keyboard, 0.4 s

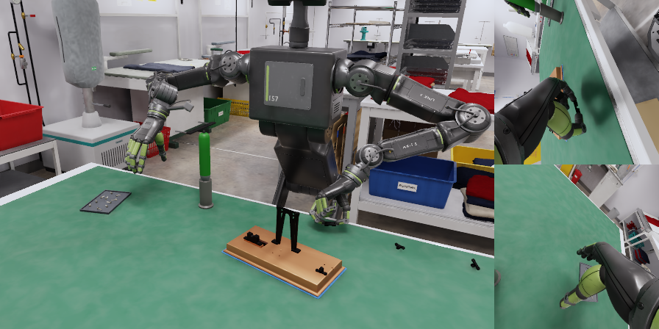R -286 425 1114, 0 100 0, -46 0 -89, 96, tips 15 -12 123, 21 106 124, 4 106 125, -13 107 122, -28 104 102. L 236 542 947, -3 85 -52, 99 -4 -13, 15, tips 17 -25 106, 18 -67 108, 6 -44 66, -10 -42 59, -21 -40 54. Base. Camera 562, 0 36 93, 100 -1 0

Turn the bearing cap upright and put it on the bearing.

L> f10 s1 k7 q5 j3 x3
